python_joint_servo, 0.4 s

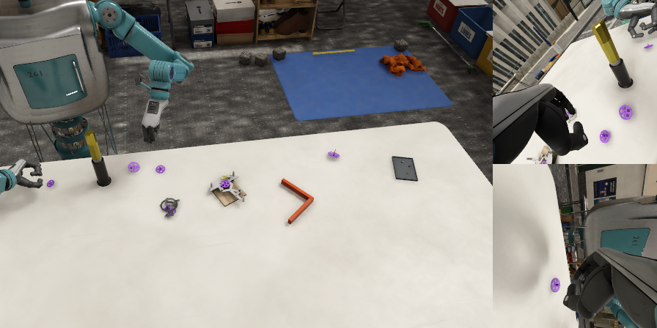R joints 52 30 -52 74 109 -102 -148, 411 -117 805, -5 67 -74, -98 12 17, 3, tips 18 34 107, 18 60 108, 6 43 74. L joints 33 43 -12 120 57 -86 0, 483 253 912, 0 0 -100, -82 58 0, 9, tips 18 -30 106, 18 -65 108, 6 -43 74. Torso joints 262. Base. Camera 1528 54 1876, -61 32 -72, 43 90 4
right.servo_j([0.914, 0.530, -0.903, 1.300, 1.905, -1.774, -2.582])
right.gripper.move(0.003)
right.move_thumb(0.018, 0.034, 0.107)
right.move_index(0.018, 0.060, 0.108)
right.move_middle(0.006, 0.043, 0.074)
left.servo_j([0.581, 0.753, -0.217, 2.088, 0.996, -1.510, -0.001])
left.gripper.move(0.009)
left.move_thumb(0.018, -0.030, 0.106)
left.move_index(0.018, -0.065, 0.108)
left.move_middle(0.006, -0.043, 0.074)
torso.move(0.262)
base.move(0.000, 0.000, 0.000)

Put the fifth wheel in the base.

right.servo_j([0.893, 0.494, -0.928, 1.275, 1.842, -1.757, -2.694])
left.servo_j([0.580, 0.753, -0.216, 2.088, 0.997, -1.508, -0.002])
left.move_index(0.018, -0.064, 0.107)
